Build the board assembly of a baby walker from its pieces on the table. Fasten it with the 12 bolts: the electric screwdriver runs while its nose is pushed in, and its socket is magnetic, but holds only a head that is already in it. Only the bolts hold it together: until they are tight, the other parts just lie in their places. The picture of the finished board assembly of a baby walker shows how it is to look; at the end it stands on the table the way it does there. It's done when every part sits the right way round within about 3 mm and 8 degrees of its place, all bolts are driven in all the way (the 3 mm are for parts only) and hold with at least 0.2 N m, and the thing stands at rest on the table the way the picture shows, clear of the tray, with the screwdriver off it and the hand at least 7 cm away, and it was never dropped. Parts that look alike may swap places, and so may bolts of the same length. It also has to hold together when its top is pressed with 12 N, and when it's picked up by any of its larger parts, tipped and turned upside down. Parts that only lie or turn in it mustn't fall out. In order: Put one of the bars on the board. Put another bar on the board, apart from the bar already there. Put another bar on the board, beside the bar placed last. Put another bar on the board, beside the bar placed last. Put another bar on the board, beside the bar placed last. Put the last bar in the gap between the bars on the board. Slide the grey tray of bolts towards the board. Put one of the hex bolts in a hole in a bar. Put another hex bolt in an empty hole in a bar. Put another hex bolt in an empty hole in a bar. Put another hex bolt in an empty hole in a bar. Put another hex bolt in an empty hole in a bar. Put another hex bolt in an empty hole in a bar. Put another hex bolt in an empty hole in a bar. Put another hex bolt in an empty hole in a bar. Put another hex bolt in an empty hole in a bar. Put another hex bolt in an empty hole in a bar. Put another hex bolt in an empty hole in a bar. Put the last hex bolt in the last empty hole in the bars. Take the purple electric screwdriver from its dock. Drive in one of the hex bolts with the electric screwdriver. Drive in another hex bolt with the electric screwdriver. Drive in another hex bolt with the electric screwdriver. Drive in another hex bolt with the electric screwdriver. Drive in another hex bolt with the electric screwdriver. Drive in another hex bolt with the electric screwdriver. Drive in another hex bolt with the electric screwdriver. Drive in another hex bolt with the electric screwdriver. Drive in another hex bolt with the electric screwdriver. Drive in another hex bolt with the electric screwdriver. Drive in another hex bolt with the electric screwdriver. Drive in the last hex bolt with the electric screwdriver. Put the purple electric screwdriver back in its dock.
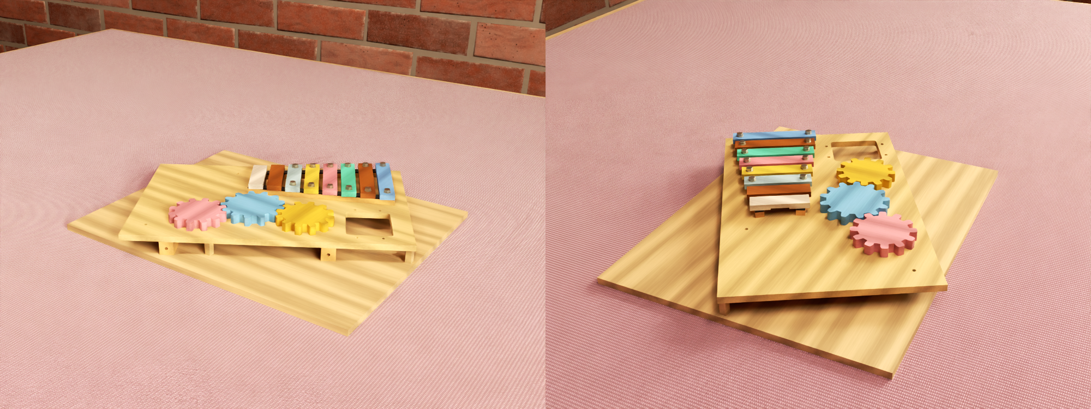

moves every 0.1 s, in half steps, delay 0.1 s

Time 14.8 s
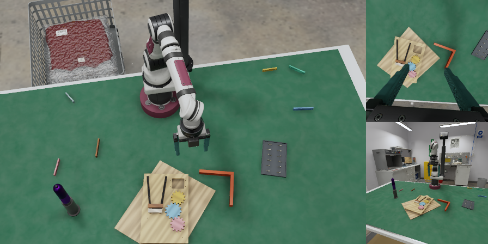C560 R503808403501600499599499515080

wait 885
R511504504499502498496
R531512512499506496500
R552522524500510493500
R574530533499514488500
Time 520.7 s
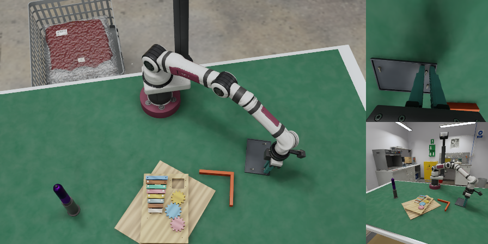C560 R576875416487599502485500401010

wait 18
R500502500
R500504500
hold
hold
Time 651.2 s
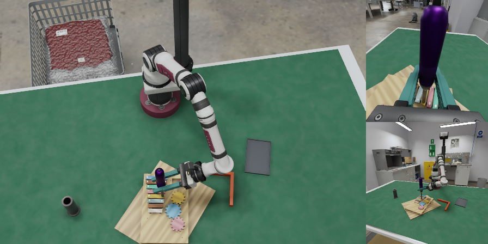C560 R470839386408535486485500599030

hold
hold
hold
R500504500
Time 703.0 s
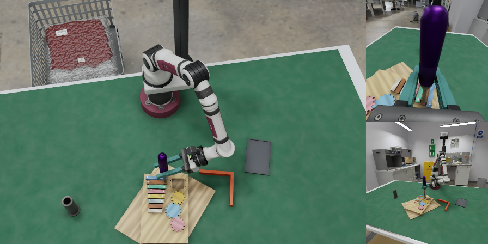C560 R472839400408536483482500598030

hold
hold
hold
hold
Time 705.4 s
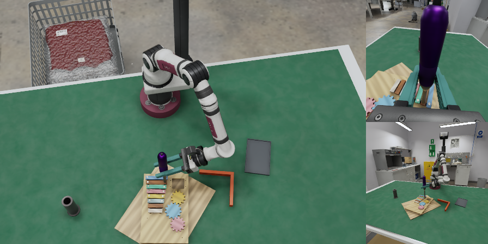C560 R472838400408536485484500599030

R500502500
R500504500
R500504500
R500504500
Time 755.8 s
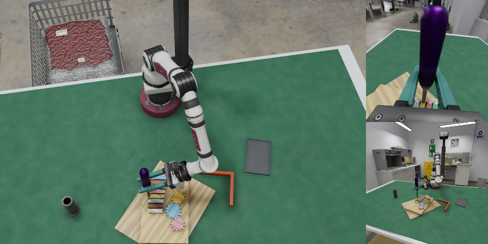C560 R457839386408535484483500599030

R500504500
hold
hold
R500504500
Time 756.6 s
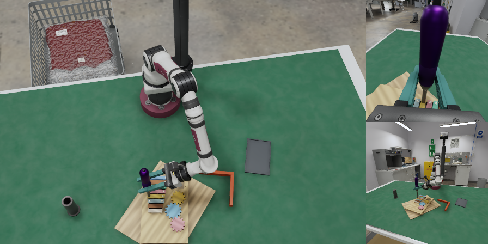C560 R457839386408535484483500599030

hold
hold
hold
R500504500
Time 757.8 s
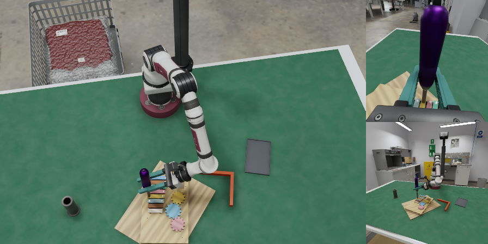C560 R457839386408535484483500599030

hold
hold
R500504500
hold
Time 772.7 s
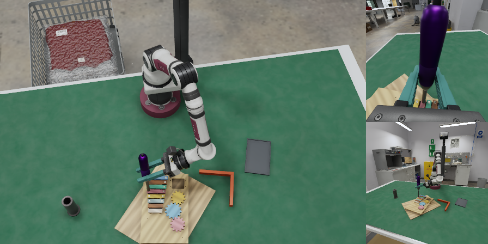C560 R456839395408534479483515598030

R500500490508500501500
R500502490510500500500
R500502490510500500500
R500502490508500501500
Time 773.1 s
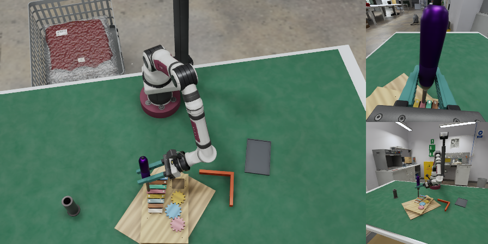C560 R456838394408535482484509598031

R500504490510500500500
R502502489510498500500
R501502492508498501500
hold
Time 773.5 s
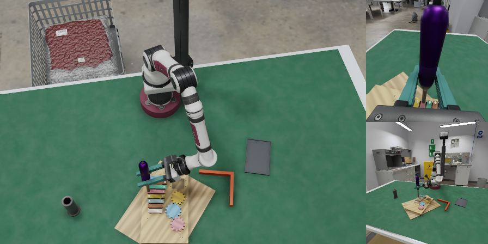C560 R457838391408536484484502599031

hold
R500504500
hold
R500504500
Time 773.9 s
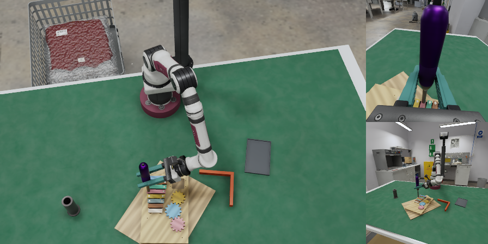C560 R457838391408536484483500599031

hold
R500504500
hold
R500504500
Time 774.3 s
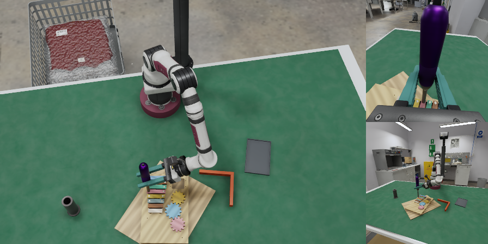C560 R457839391408536484483500599031

hold
R500504500
hold
R500504500
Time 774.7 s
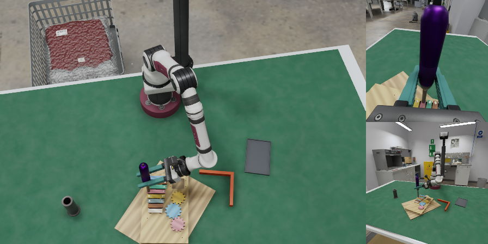C560 R457839391408536484483500599031

hold
R500504500
hold
R500504500
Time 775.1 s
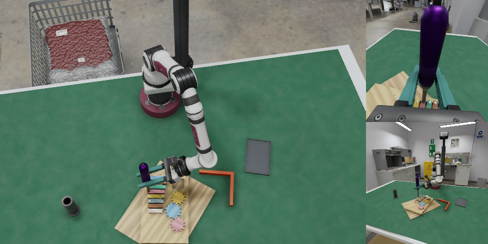C560 R457839391408535484483500599031

hold
R500504500
hold
R500504500
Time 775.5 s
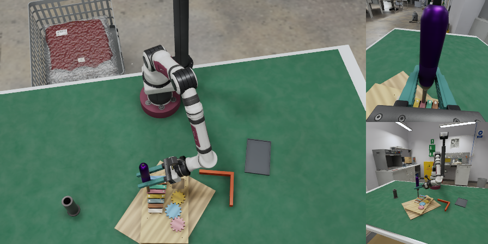C560 R457839391408535484483500599031

hold
R500504500
hold
R500504500
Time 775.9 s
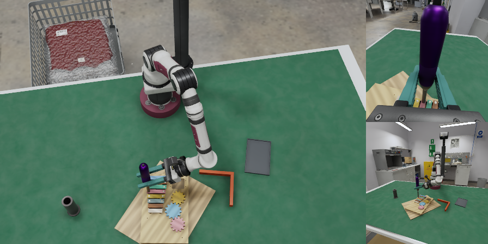C560 R457839391408535484483500599031

hold
hold
R500504500
hold
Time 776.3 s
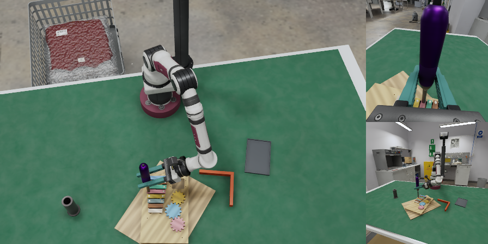C560 R457839391408535484483500599031

hold
R500504500
hold
hold
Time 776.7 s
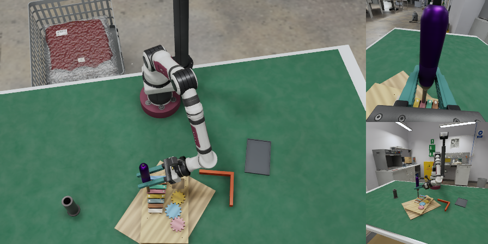C560 R457840391408535484483500599031

R500504500
hold
hold
hold
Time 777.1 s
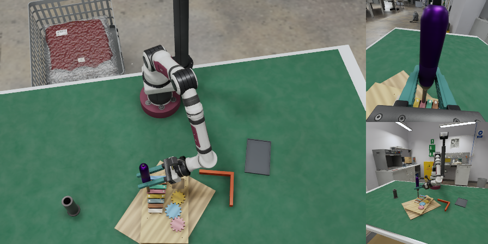C560 R457840391408536484483500599031

R500504500
hold
R500506500
hold
hold
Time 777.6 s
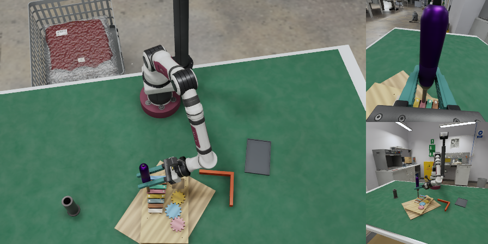C560 R457840391408536484483500599031

R500506500
hold
R500500500
hold
hold
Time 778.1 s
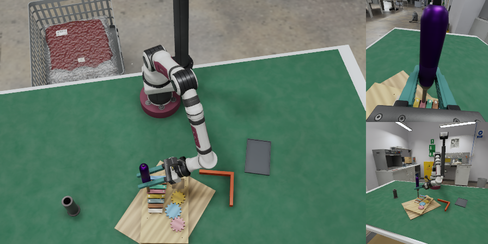C560 R457840391408535484483500599031

R500502500
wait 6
R502502499500496500500
R500500497500490500500
hold
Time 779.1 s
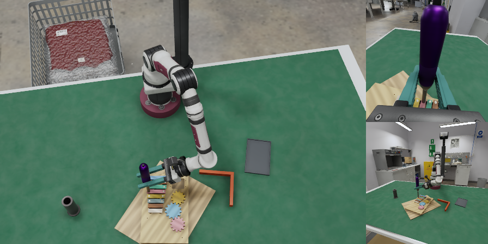C560 R457840391408535483482500598031

R500500500
R500498500
R500496500
R500494500
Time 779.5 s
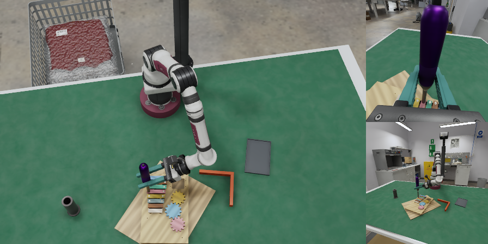C560 R457839390409536480479500598031

R500490500
hold
hold
hold
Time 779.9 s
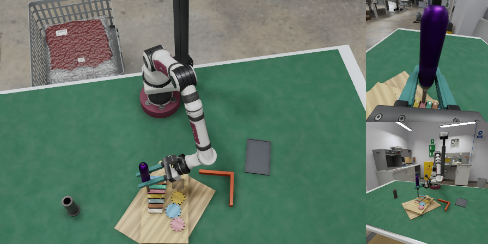C560 R457838390409536480479500598031

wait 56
R501494502
R501488502
R499486508500502500500
R497492522500506500500
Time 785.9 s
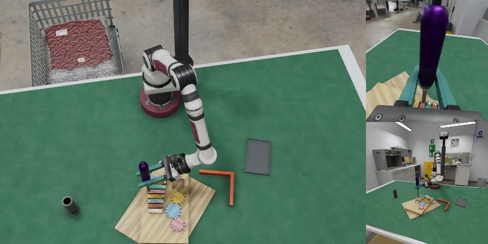C560 R457837391409536480479500598031

R497500527500508500500
R499504518500508500500
R500506510
hold
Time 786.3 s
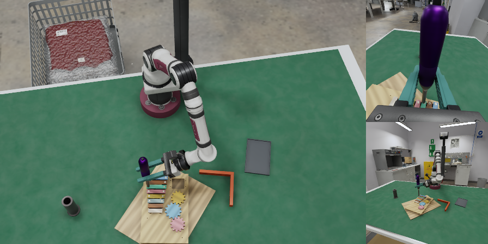C560 R456836395408536485484500599031

hold
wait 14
R500500500
R500504500
R500506500
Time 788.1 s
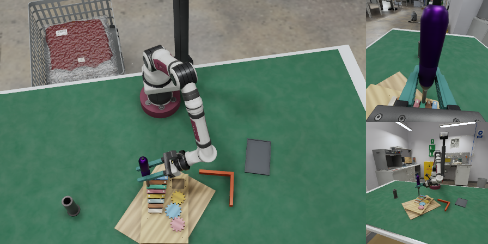C560 R456837395408536485484500599031

R500508500
R500508500
R500508500
R500508500
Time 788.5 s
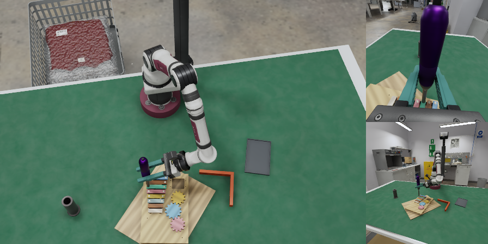C560 R456838395408535485484500599031

hold
hold
hold
R500504500
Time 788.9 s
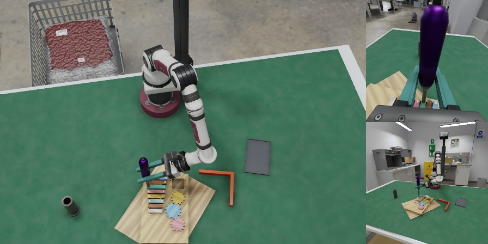C560 R456839395408535485484500599031

R500506500
hold
R500506500
hold
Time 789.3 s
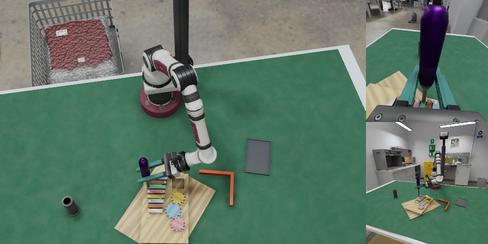C560 R456839395408535485484500599031

hold
hold
hold
hold
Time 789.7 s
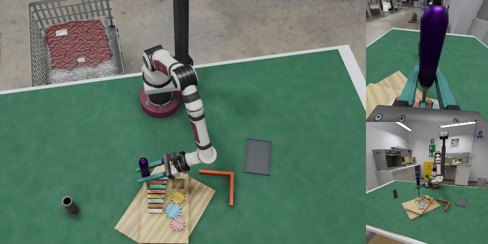C560 R456839395408535485484500599031

hold
R500506500
hold
hold
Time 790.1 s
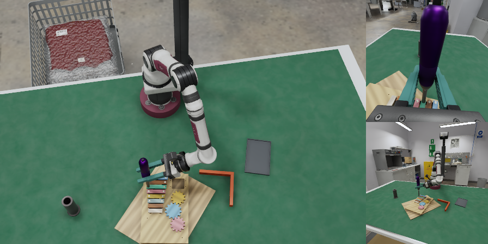C560 R456839395408535485484500599031

hold
hold
hold
hold
